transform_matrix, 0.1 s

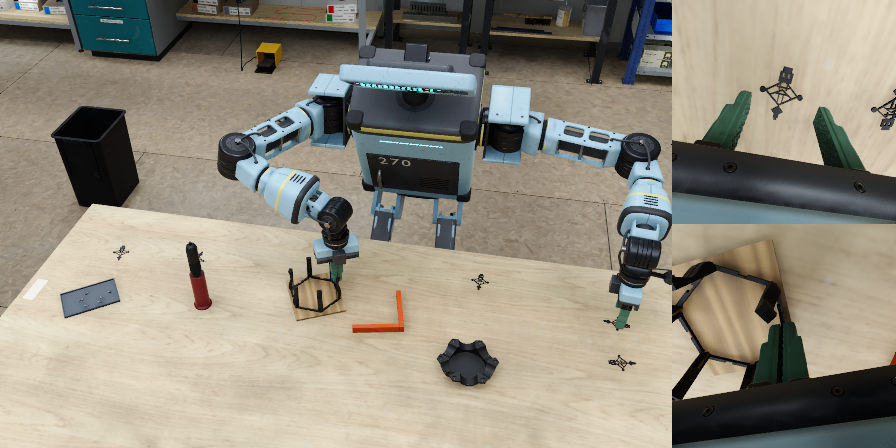R 453 -148 823, 0 -1 -100, -45 89 -1, 2. L 425 578 800, 0 -1 -100, 100 -9 0, 63. Base. Camera 1745 185 2098, -75 -19 -64, -23 97 -3
right matrix: -0.893 -0.451 0.003 0.453 -0.451 0.892 -0.008 -0.148 0.001 -0.008 -1.000 0.823; gripper: 0.002
left matrix: 0.094 0.996 -0.002 0.425 0.996 -0.094 -0.008 0.578 -0.008 -0.001 -1.000 0.800; gripper: 0.063
base: 0.000 0.000 0.000

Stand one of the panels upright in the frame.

right matrix: -0.892 -0.452 0.006 0.453 -0.452 0.892 -0.003 -0.147 -0.004 -0.006 -1.000 0.826; gripper: 0.000
left matrix: 0.094 0.996 -0.002 0.425 0.996 -0.094 -0.008 0.578 -0.008 -0.002 -1.000 0.800
